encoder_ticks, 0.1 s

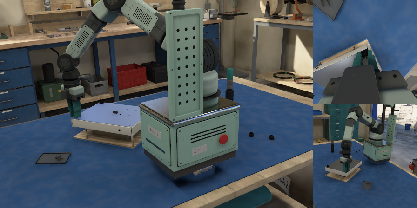R joints -14 56 24 90 -30 41 -58, 470 239 109, 0 0 -100, 94 33 0, 19. Camera -847 588 608, 82 -46 -34, -50 -86 -5
1886,2685,2316,3067,1706,2512,1390,19

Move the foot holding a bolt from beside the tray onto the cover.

1889,2688,2315,3066,1704,2510,1387,14
